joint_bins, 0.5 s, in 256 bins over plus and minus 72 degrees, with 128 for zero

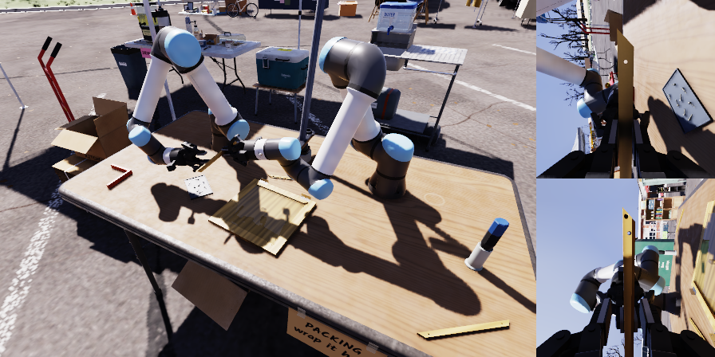R joints -29 25 121 29 32 -113, 431 -240 189, 0 97 24, -1 24 -97, 30. L joints 31 30 122 212 35 65, 371 -159 205, 0 -96 -29, 0 29 -96, 13. Camera 1122 430 773, -70 -39 -60, -47 88 -3

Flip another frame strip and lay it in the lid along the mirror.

119 90 137 184 136 199 119 131 108 126 54 156 90 21
